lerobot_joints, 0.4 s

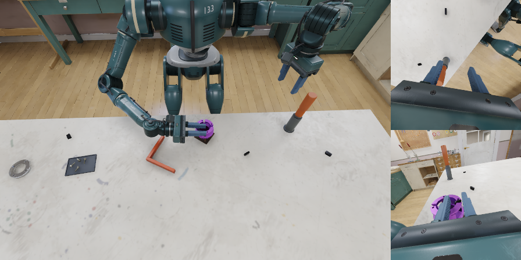R joints 38 32 -59 88 -47 44 -94, 450 31 85, 1 99 -10, 100 0 8, 27. L joints 107 67 -85 109 -76 108 -25, 400 319 278, 0 0 -100, -94 -35 0, 60. Torso joints 332. Base. Camera 881 -4 724, -56 0 -83, 3 100 -1
{"right_j1.pos": 38.1, "right_j2.pos": 31.6, "right_j3.pos": -58.9, "right_j4.pos": 87.6, "right_j5.pos": -46.9, "right_j6.pos": 44.4, "right_j7.pos": -93.5, "right_grip.pos": 25, "left_j1.pos": 107.2, "left_j2.pos": 66.5, "left_j3.pos": -84.6, "left_j4.pos": 109.0, "left_j5.pos": -76.4, "left_j6.pos": 107.8, "left_j7.pos": -24.8, "left_grip.pos": 54, "t1.pos": 331.9, "forward.pos": 0.0, "left.pos": 0.0, "turn_left.pos": 0.0}

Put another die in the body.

{"right_j1.pos": 39.4, "right_j2.pos": 32.3, "right_j3.pos": -59.7, "right_j4.pos": 88.9, "right_j5.pos": -47.4, "right_j6.pos": 43.5, "right_j7.pos": -91.2, "right_grip.pos": 19, "left_j1.pos": 106.8, "left_j2.pos": 66.3, "left_j3.pos": -84.8, "left_j4.pos": 108.9, "left_j5.pos": -76.7, "left_j6.pos": 107.3, "left_j7.pos": -22.5, "left_grip.pos": 54, "t1.pos": 332.0, "forward.pos": 0.0, "left.pos": 0.0, "turn_left.pos": 0.0}
